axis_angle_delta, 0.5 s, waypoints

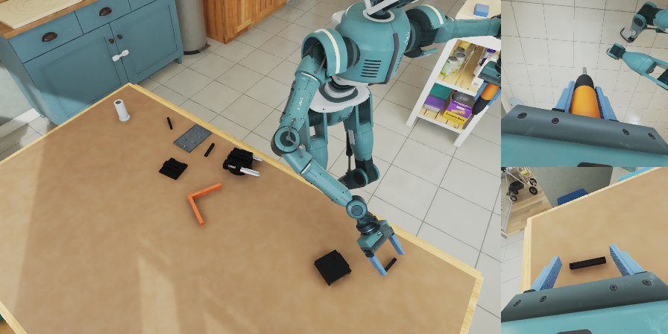R 640 -253 40, 78 26 -57, 31 -95 0, 91. L 350 290 294, 0 0 -100, -94 -34 0, 36. Base. Camera 840 -835 1019, -58 26 -77, 41 91 0

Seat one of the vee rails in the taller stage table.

right position: -0.4 -0.2 -0.1; rotation: -0.32 0.95 -0.02 32.2
left position: 0.0 0.0 0.1; gripper: 2.6
base: 0.0 0.0 0.0
